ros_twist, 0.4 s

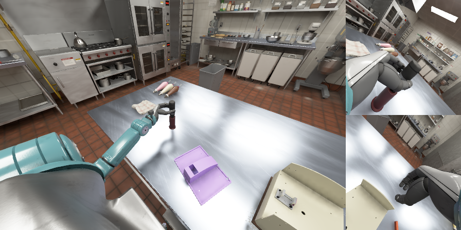R 608 -261 245, 0 0 -100, 100 -1 0, 25, tips 15 27 124, 21 67 125, 4 67 125. L 559 416 157, 86 -50 -12, -50 -86 -1, 29, tips 16 -24 124, 21 -68 125, 4 -69 125. Base. Head 41 40. Camera 150 56 567, 58 50 -65, 65 -76 0

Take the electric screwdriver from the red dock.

right_twist: {linear: {x: 0.000, y: 0.000, z: 0.000}, angular: {x: 0.00, y: 0.00, z: 0.00}}
right_gripper: {position: 0.026}
right_thumb: {thumb_x: 0.000, thumb_y: 0.000, thumb_z: 0.000}
right_index: {index_x: 0.000, index_y: 0.000, index_z: 0.000}
right_middle: {middle_x: 0.000, middle_y: 0.000, middle_z: 0.000}
left_twist: {linear: {x: -0.001, y: 0.000, z: -0.023}, angular: {x: 0.00, y: 0.00, z: 0.00}}
left_gripper: {position: 0.015}
left_thumb: {thumb_x: 0.000, thumb_y: 0.000, thumb_z: 0.000}
left_index: {index_x: 0.000, index_y: 0.000, index_z: 0.000}
left_middle: {middle_x: 0.000, middle_y: 0.000, middle_z: 0.000}
cmd_vel: {linear: {x: 0.000, y: 0.000}, angular: {z: 0.000}}
head: {pan: 0.00, tilt: 0.00}
